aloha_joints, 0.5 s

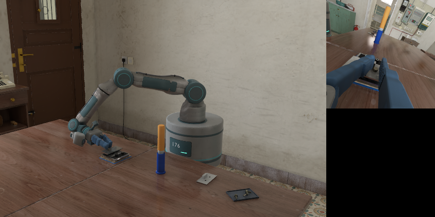R joints 46 73 69 48 104 24, 509 -235 825, 6 97 -22, 100 -5 8, 16. Torso joints 142. Base. Camera 1751 979 1505, -79 -55 -27, -57 82 1
[0.797, 1.265, 1.208, 0.841, 1.808, 0.411, 0.18, 0.142, 0.000, 0.000, 0.000]

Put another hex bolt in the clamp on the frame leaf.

[0.824, 1.241, 1.161, 0.830, 1.869, 0.454, 0.18, 0.142, 0.000, 0.000, 0.000]
